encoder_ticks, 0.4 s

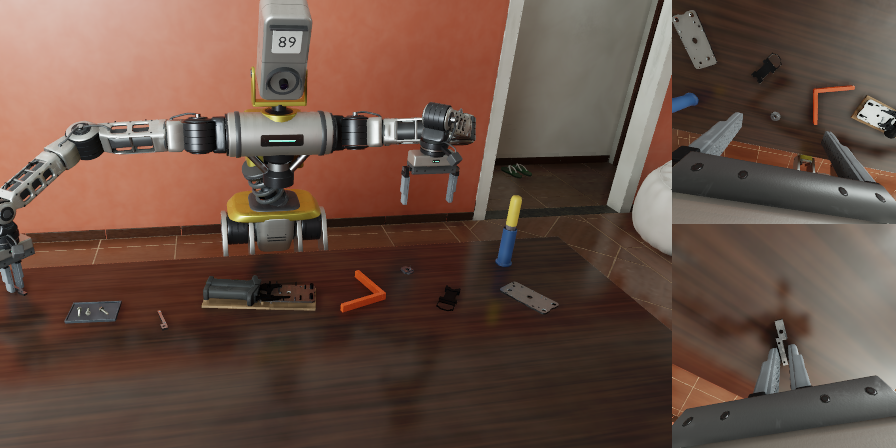R joints 101 97 -125 62 101 -67 -86, 231 -697 12, 0 0 -100, 75 -67 0, 13. L joints 108 70 -85 109 104 -109 42, 380 330 271, 0 0 -100, 0 -100 0, 110. Torso joints 348. Base. Camera 1597 -203 823, -87 22 -44, 22 98 5
3193,3155,620,2750,3199,1280,1072,13,3277,2840,1086,3284,3228,807,2527,110,348,0,0,2048

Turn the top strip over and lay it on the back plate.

3192,3156,619,2750,3200,1282,1071,0,3277,2839,1086,3284,3228,806,2527,110,348,0,0,2048
